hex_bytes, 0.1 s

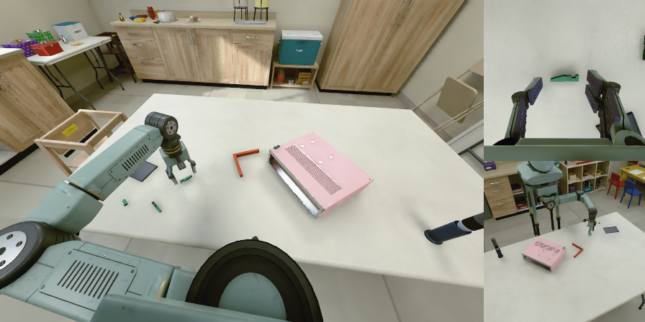R -240 539 400, 0 100 0, -84 0 -55, 73. Base. Camera 583, 0 75 66, 100 0 0

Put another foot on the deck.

80080081A80080080070F800800800
